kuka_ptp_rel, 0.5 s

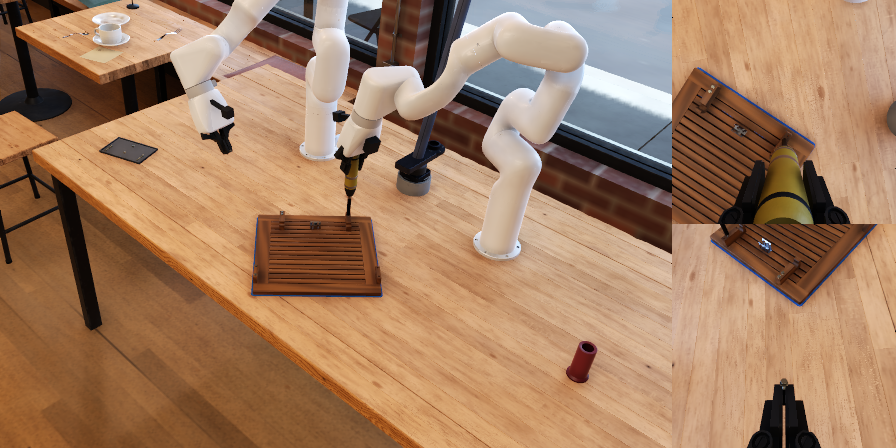R joints -37 -5 13 139 32 66 -128, 407 -371 143, -4 54 -84, 100 -5 -8, 2. L joints 28 -18 24 142 24 48 115, 280 -12 199, -4 -24 -97, -98 20 -1, 33. Camera 1456 942 1137, -61 -52 -60, -68 73 6

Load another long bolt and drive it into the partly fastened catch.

R: PTP_REL {A1 0.99, A2 -0.92, A3 0.09, A4 1.33, A5 1.27, A6 -0.03, A7 -7.13}
R: GRIP(0.0)
L: PTP_REL {A1 -0.02, A2 0.07, A3 -0.02, A4 0.02, A5 0.00, A6 -0.08, A7 -0.06}
L: GRIP(0.0)
